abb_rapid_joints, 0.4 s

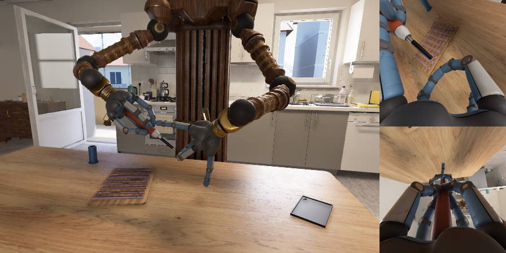R joints 60 62 -103 99 106 -50 -102, 638 -81 244, 2 79 -61, -60 50 63, 21, tips 0 -20 179, 21 -3 178, 3 21 177, -19 3 177. L joints 45 43 -81 76 94 -78 15, 636 44 147, -24 -75 -62, -97 19 16, 0, tips 0 7 162, 141 0 162, 0 -8 163, -141 0 162. Torso joints 496. Base. Camera 1362 241 408, -96 -21 -20, -22 98 1
T_ROB_R: MoveAbsJ [60.2,61.9,-103.4,98.9,105.8,-50.2,-102.1], vmax, fine, tool0;
T_ROB_R: g_MoveTo 21.2;
T_ROB_R: Set_thumb [0.0,-19.9,178.7];
T_ROB_R: Set_index [20.8,-3.4,178.2];
T_ROB_R: Set_middle [3.3,20.9,177.0];
T_ROB_R: Set_ring [-19.4,3.0,176.6];
T_ROB_L: MoveAbsJ [44.7,42.9,-81.4,75.5,94.2,-78.2,14.5], vmax, fine, tool0;
T_ROB_L: g_MoveTo 0.0;
T_ROB_L: Set_thumb [0.0,7.3,162.5];
T_ROB_L: Set_index [141.2,0.0,161.6];
T_ROB_L: Set_middle [0.3,-8.0,162.6];
T_ROB_L: Set_ring [-140.8,-0.3,161.8];
Set_torso [496.0];
Set_base [0.0,0.0,0.0];

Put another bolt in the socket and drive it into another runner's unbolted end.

T_ROB_R: MoveAbsJ [60.3,62.0,-103.3,98.9,105.8,-50.2,-102.0], vmax, fine, tool0;
T_ROB_R: g_MoveTo 6.2;
T_ROB_R: Set_thumb [1.0,7.1,160.7];
T_ROB_R: Set_index [-22.2,-1.4,145.2];
T_ROB_R: Set_middle [0.7,-18.9,147.1];
T_ROB_R: Set_ring [17.7,0.3,149.6];
T_ROB_L: MoveAbsJ [42.4,43.8,-80.6,75.2,94.9,-79.0,16.0], vmax, fine, tool0;
T_ROB_L: Set_thumb [0.0,6.1,161.6];
T_ROB_L: Set_index [140.3,0.0,162.3];
T_ROB_L: Set_middle [0.5,-7.2,161.6];
T_ROB_L: Set_ring [-140.4,-0.3,162.2];
Set_base [-0.1,0.0,0.0];
